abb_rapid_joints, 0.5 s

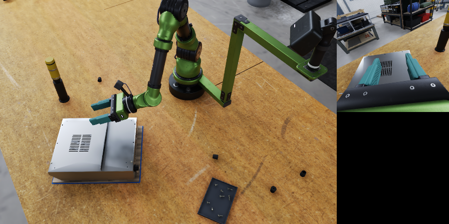R joints -32 24 -3 130 -133 71 -41, 459 52 158, 85 -45 -28, -48 -88 -3, 61. Camera 634 804 997, -36 -55 -75, -83 56 -1
MoveAbsJ [-31.6,24.5,-3.2,130.0,-132.9,70.8,-41.4], vmax, fine, tool0;
g_MoveTo 60.7;

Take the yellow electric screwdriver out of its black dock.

MoveAbsJ [-19.1,19.9,-9.5,129.9,-130.2,57.9,-41.3], vmax, fine, tool0;
g_MoveTo 64.7;
